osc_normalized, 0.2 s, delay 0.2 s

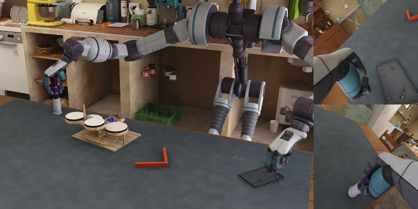R 583 -831 891, -1 0 -100, 72 -70 -1, 25, tips 22 37 153, 33 80 154, 9 83 153. L 781 362 830, 0 0 -100, -91 42 0, 0, tips 24 -44 134, 27 -72 136, 9 -54 93. Base. Camera 2017 472 1547, -84 -41 -37, -44 90 0

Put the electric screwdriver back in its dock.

[-0.002, 0.004, -0.006, 0.000, 0.000, 0.000, 0.84, 0.000, 0.000, 0.000, 0.000, 0.000, 0.000, 0.000, 0.000, 0.000, 0.000, 0.000, 0.000, 0.000, 0.000, 0.000, 1.00, 0.000, 0.000, 0.000, 0.000, 0.000, 0.000, 0.000, 0.000, 0.000, 0.000, 0.000, 0.000]
